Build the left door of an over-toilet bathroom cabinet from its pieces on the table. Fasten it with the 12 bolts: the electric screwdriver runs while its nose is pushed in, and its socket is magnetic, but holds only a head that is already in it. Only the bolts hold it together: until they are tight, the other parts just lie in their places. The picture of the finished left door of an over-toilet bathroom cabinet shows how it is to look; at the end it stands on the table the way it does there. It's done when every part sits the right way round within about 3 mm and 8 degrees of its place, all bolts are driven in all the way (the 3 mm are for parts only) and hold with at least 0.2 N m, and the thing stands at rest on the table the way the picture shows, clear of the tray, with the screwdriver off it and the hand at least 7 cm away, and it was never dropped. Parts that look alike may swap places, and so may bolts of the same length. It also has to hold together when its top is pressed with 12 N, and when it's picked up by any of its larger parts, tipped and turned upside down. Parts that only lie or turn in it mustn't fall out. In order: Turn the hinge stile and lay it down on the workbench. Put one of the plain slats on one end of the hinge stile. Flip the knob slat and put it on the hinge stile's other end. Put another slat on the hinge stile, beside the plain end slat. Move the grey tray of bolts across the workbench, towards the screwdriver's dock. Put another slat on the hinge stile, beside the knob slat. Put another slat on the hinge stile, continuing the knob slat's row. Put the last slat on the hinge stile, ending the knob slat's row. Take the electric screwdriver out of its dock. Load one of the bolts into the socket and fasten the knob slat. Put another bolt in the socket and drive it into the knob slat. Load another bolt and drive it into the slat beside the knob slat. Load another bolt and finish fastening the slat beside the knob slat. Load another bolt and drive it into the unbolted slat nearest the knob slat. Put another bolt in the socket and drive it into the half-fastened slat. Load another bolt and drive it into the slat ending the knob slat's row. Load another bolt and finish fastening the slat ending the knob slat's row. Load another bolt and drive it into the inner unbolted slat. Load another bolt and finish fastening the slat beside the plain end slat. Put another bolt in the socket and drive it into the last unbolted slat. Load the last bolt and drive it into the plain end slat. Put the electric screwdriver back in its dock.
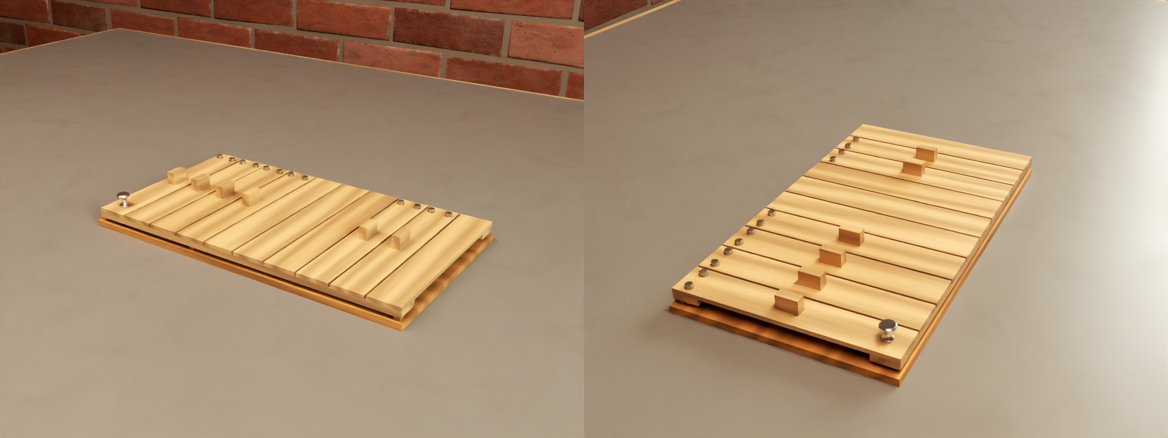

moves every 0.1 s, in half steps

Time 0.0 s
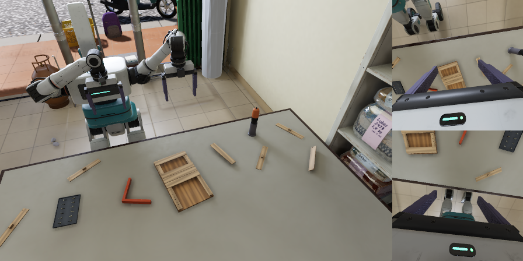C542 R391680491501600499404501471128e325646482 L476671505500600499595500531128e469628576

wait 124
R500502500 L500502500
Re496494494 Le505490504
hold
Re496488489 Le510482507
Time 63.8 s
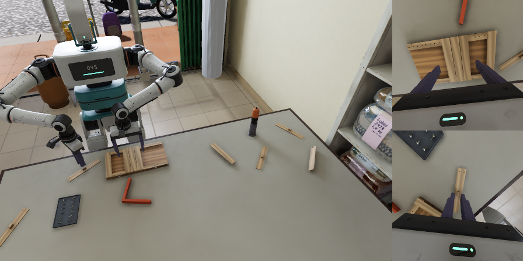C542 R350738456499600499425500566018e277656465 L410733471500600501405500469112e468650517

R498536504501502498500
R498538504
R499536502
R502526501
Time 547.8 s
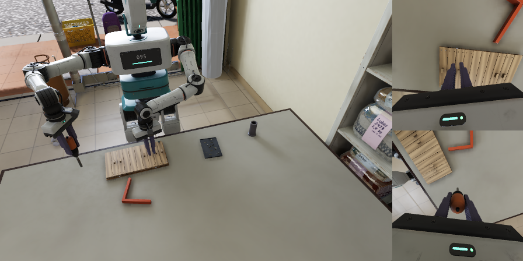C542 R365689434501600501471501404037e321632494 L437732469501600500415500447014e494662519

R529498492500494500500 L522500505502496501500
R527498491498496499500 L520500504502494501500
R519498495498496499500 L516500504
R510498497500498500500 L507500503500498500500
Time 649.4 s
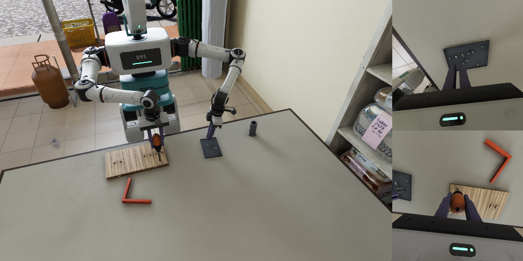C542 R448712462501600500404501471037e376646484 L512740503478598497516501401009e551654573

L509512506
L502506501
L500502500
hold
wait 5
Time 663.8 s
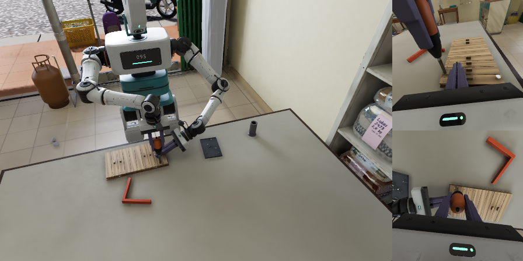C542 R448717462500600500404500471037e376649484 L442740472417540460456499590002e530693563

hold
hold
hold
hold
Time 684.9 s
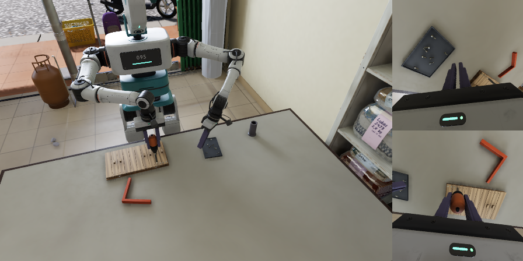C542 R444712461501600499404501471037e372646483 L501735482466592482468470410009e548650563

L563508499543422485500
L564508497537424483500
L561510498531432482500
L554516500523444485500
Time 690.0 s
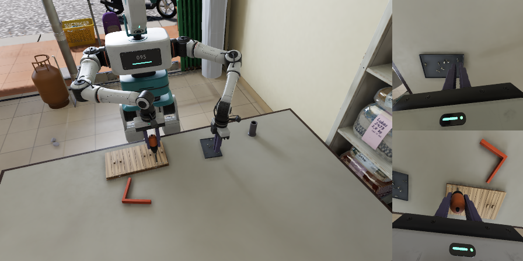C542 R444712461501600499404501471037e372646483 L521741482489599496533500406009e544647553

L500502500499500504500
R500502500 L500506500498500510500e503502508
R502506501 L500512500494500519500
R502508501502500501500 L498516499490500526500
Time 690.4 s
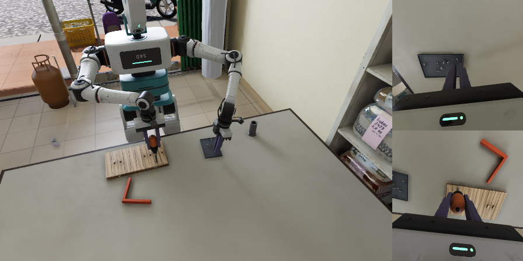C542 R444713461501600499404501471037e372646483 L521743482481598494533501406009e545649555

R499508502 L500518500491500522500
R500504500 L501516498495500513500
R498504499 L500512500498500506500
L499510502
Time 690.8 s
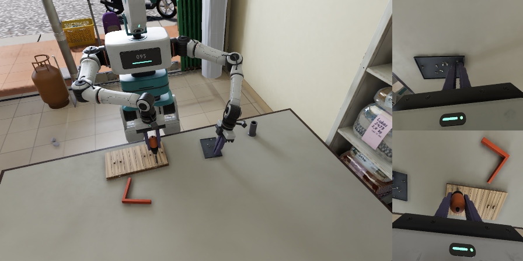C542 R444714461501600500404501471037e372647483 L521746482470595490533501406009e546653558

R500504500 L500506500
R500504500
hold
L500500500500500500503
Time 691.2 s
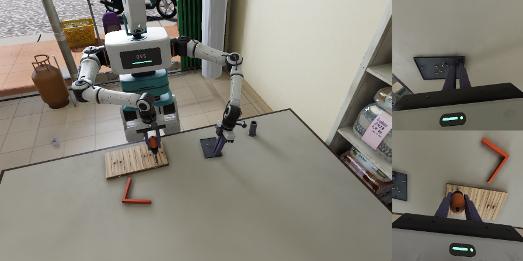C542 R444714461501600500404501471037e372647483 L521747482470595490533501406009e545653557

L500500500500500500503
L500500500500500500503
L500500500500498500497
hold
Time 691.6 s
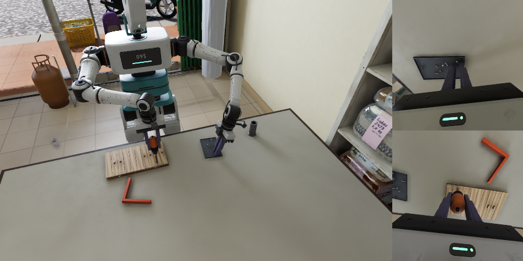C542 R444714461501600500404501471037e372647483 L520747482470595490534501406012e546653558

L502500501500500500500
hold
hold
hold
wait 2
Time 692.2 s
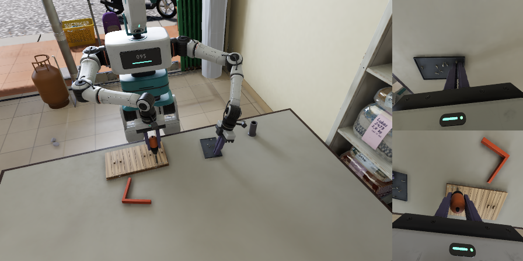C542 R444714461501600500404501471037e372647483 L521747482470595490534501406005e546653558

L500500500501500496500
L502502501504500491500
L504502501507500483500
L506502500510500476500
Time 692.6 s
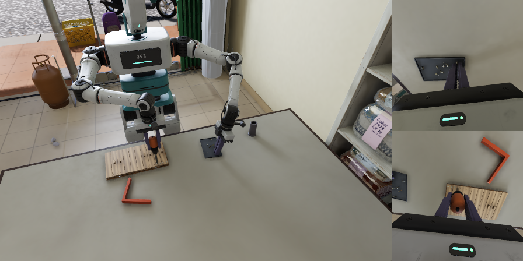C542 R444714461501600500404501471037e372647483 L521747483477597493534501406005e545652556

L506502500508500475500
L506502500506500481500
L504500501504500489500
hold
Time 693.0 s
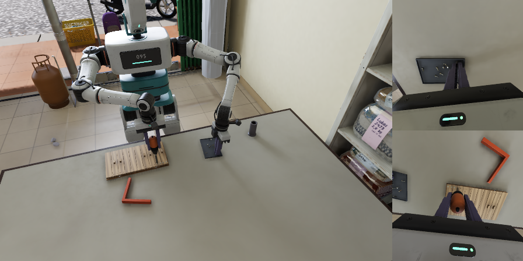C542 R444714461501600500404501471037e372647483 L522747483491600497534500406005e543649551

L498502499
L498504499
L498504499
hold
L498502499500500500495
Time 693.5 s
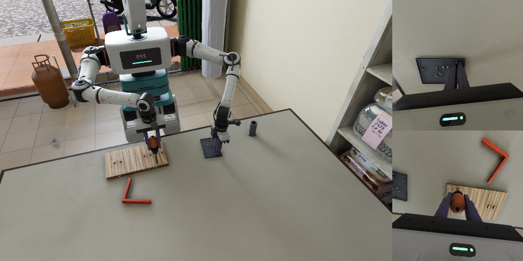C542 R444714461501600500404501471037e372647483 L522748483492600497534501406005e542650551

hold
hold
hold
hold
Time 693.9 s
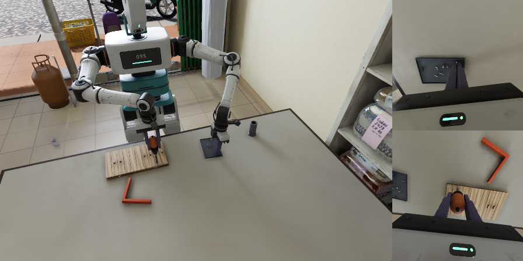C542 R444714461501600500404501471037e372647483 L522748483492600497534500406001e542650551

hold
hold
hold
hold
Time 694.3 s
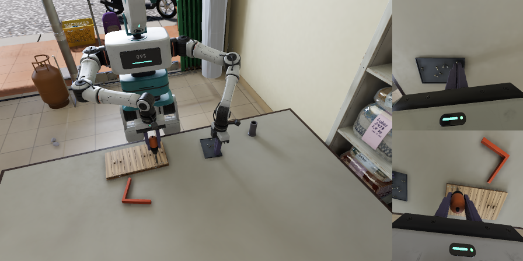C542 R444714461501600500404501471037e372647483 L522748483492600497534500406001e542649551

hold
hold
hold
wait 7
R498502499
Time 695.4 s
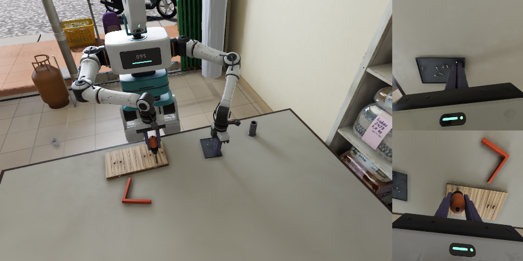C542 R444714461501600500404501471037e372647483 L522748483492600497534500406002e542650551

R496502499
R494500498
hold
hold
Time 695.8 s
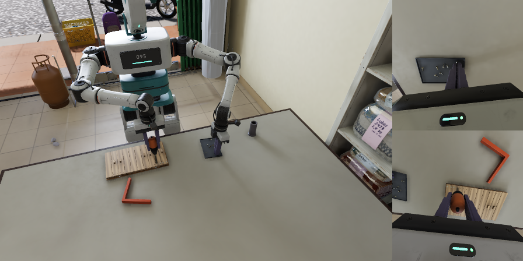C542 R443714461501600500404501471037e371647483 L522748483491600498534501406002e542649551

R503496499499500502500
hold
R504498500
hold
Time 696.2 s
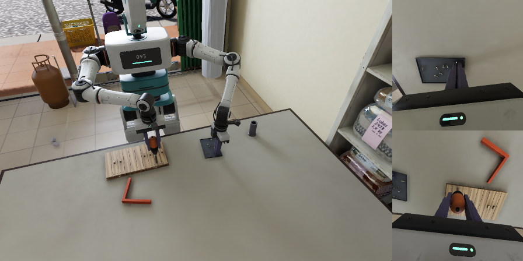C542 R444714461500600500404500471037e372647483 L522748483492600498534501406002e542649551

R503498503
hold
R499498504
hold
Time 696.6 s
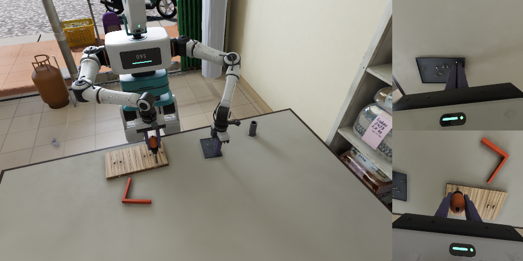C542 R444714461500600499404500471037e372647483 L522748483491600498534501406002e542649551

R497498501
R498500499
hold
R501500498
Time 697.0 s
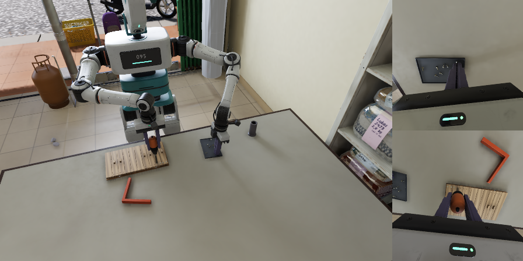C542 R444715461501600500404501471037e372647483 L522748483491600498534501406002e542649551

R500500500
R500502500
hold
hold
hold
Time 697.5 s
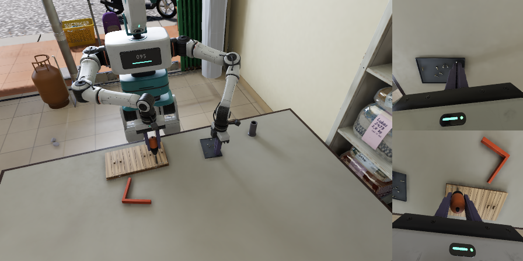C542 R444715461501600500404501471037e372647483 L522748483491600498534501406002e542649551

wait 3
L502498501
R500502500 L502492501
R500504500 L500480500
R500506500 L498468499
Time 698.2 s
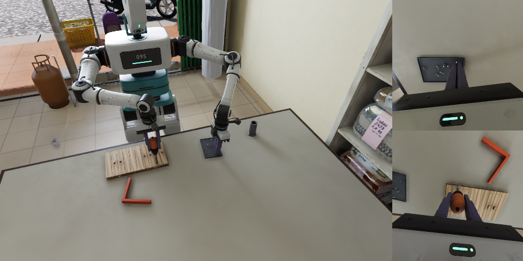C542 R444716461501600500404501471037e372647483 L522745483492600497534500406002e543649552

R500506500 L494464498499508504500
R500508500 L488464497496518505500
R500510500 L478472496490534509500
L464480492484552513500
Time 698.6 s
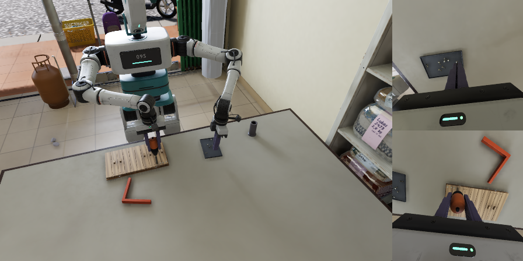C542 R444716461501600500404500471037e373648483 L518738482486599494515496401002e544646554

R497510501 L454490492478566517500
L445494491471576519500e511512522
L442496490463580517500
L439494491459580516500
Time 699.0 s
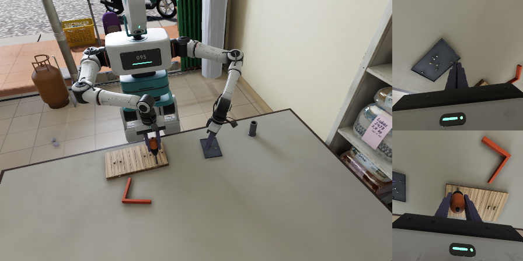C542 R444716461501600500404501471037e372648483 L506736480467593485461472412002e547649559

R499508502 L435492489456580513500
L436492487452576511500
R500508500 L435492491449574510500
L435492496443572507500
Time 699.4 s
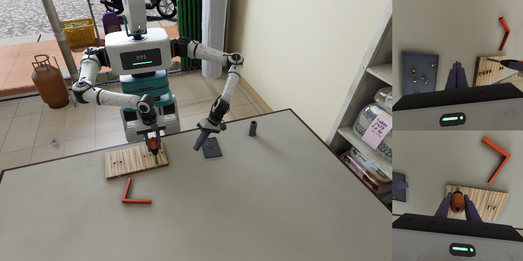C542 R444717461501600500404500471037e372648483 L492734478449583476426444463002e547656562

L437490496439568506500
L436488498436566505500
R500510500 L437488501433562501500
L438488503429558500500
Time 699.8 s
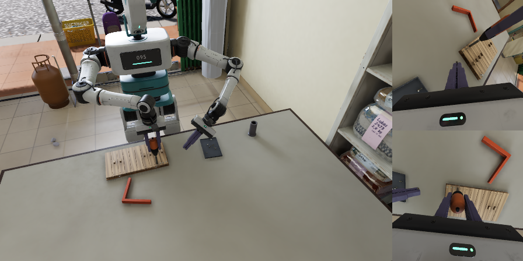C542 R444717461500600500404500471037e373648483 L478732478433567468425441531002e547664567

L438490503427554499500
L438490503425552498500
L439492502426546496500
L440498500429538495500
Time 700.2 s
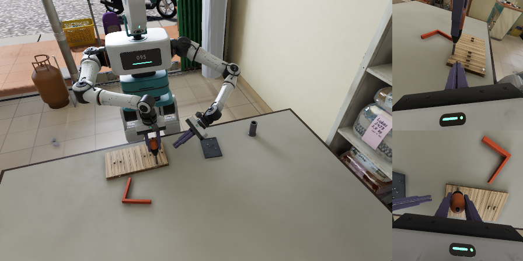C542 R444717461500600500404500471037e373648483 L464730479422549462445475580002e545675571

L441504496441528496500e473548502
L442512490458520498500
L443520481477512499500
L442524477492504499500
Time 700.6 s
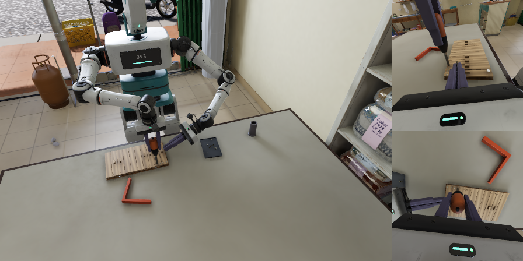C542 R444717461500600500404500471037e373648483 L451733476417539461457498590002e538685569

L449524476
R500508500 L457522478498500499500
R500510500 L467522485
L478522491
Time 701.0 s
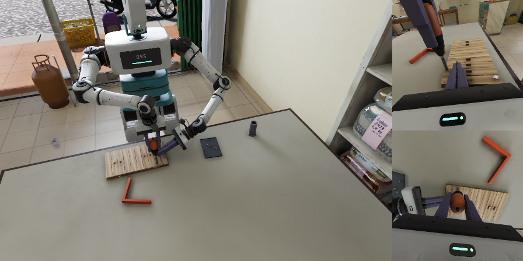C542 R444717461500600500404500471037e373648483 L442738472417539461457499590002e532690562

L490516494
L497512497
hold
R498510499
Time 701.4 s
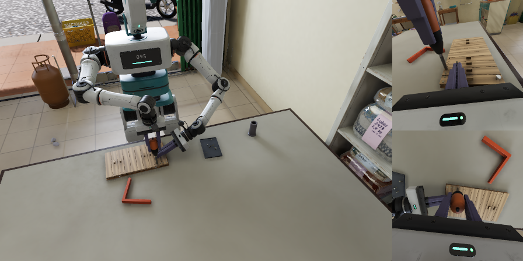C542 R444717461500600500404500471037e373648483 L441740472417539460457499590002e530691562

hold
hold
R500510500
hold
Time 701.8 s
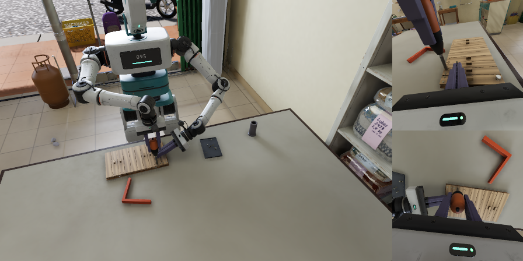C542 R444717461500600500404500471037e373648483 L441740472417539460457499590002e530691562

hold
hold
hold
hold
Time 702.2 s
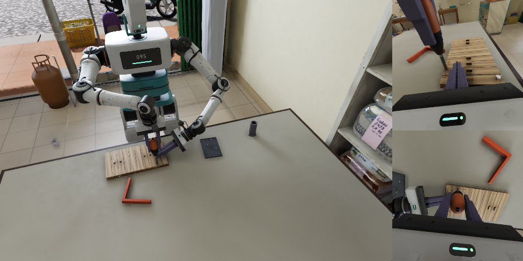C542 R444717461500600500404500471037e373648483 L441740472417539460457499590002e530691562

L500502500
L502504501
L500506500
L500508500
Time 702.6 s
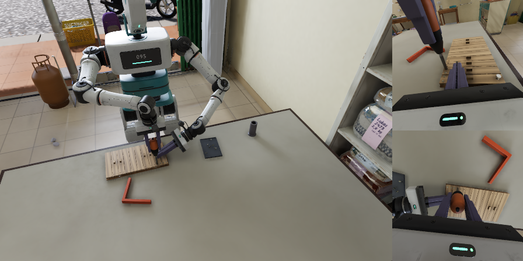C542 R444718461500600500404500471037e373648483 L442740472417539460457499590002e530691562

L500508500
L501506498
hold
L500502500
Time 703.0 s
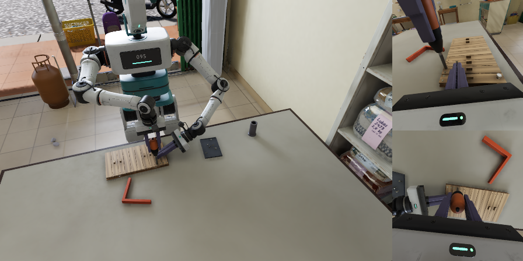C542 R444718461500600500404500471037e373648483 L441741472417539460457499590002e529692562

hold
hold
hold
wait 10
R498506499
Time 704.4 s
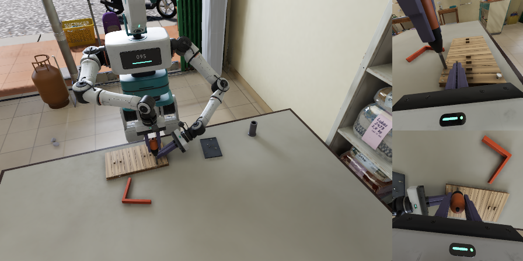C542 R444718461500600500404500471037e373648483 L441741472417539460457499590002e529692562

R498504499
R500498500
R500492500
R499486502
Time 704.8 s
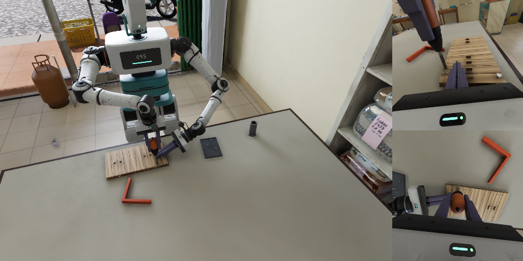C542 R444717461501600500404500471037e372648483 L441741472417539460457499590002e529692562

R499474502
R499456502
R501446503500498500500
R502436512500490500500 L501498498
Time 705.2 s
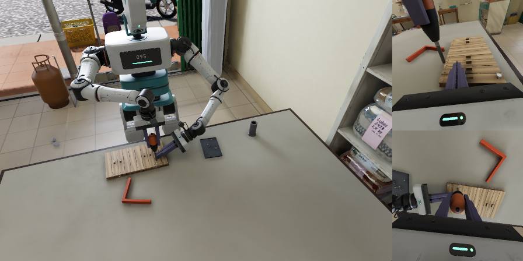C542 R444709461501600500404500471037e372644483 L441741472417539461457499590002e529692562

R502428522500482500500 L503494499
R505440536500474500500 L507484503498496506500
R508458544500468500500 L512476507492494514500
R509474538500474500500 L517476507491492518500
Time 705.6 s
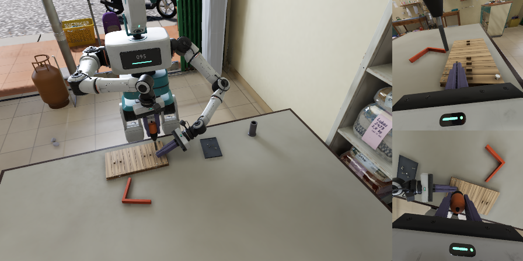C542 R445696468501600499412501453037e372638483 L443739472416535458455499589002e530693565

R505486526502486501500 L519480506491492518500
R502492516502494501500 L513486505493494512500
R503494510 L506492502
L500494500
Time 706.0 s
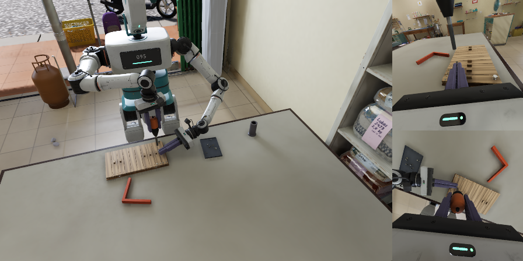C542 R446694472501600500415500447037e372637483 L446735473416525453451499587002e530697572

hold
hold
hold
hold
hold
hold
hold
hold
hold
hold
L500500500
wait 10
R500502500
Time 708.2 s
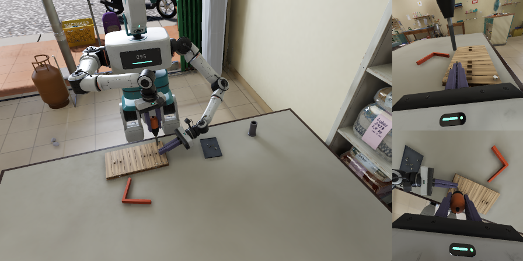C542 R446694472501600500415501447037e372637483 L446735473416525453451499587002e530696571

R500510500
R500522500
R500534500
R500538500
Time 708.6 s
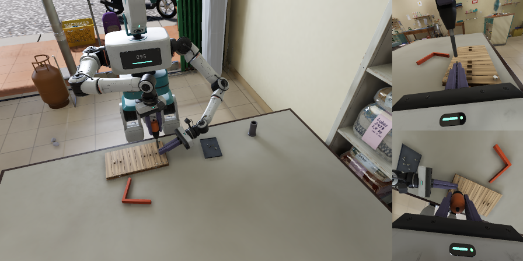C542 R446701472501600500415500447037e372639483 L446735473416525453451499587002e530696571

R500528500
R499516502
R499508502
R500504500 L500498500499500502500
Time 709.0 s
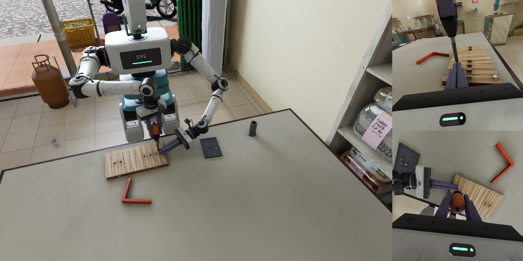C542 R446704473501600500415501447037e372642483 L446736473416526453451499587002e530696571

hold
hold
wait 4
R498502499
R494500498
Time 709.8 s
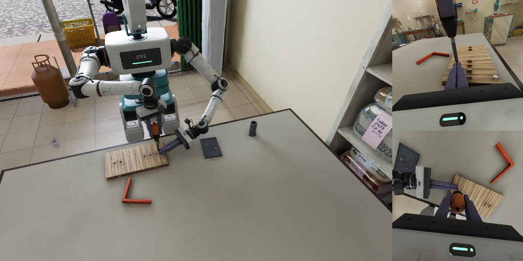C542 R446704472501600500415501447037e372642483 L446736473416525453451499587002e530697571

hold
R499500497
R503500499499510502500
R502500501497524501500
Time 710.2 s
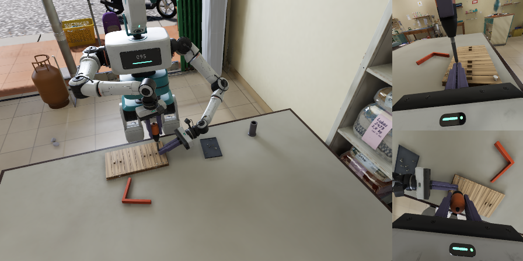C542 R446704472501600500412501452037e371642483 L446735473416525453451499587002e530697571

R501500503497532501500
R499500504500536500500
R497502503500536500500
R497500501500534500500
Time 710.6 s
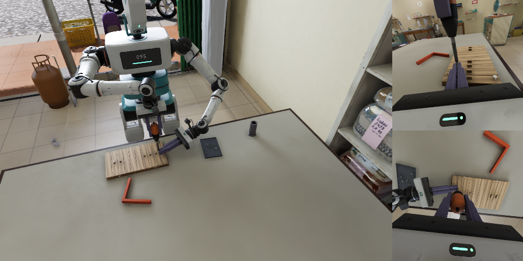C542 R446704473501600499403501477037e371642483 L446735473415525453451499587002e530697572

R498500499500532500500
R499500497501534503500
R499500497501534503500
R501500498499534502500
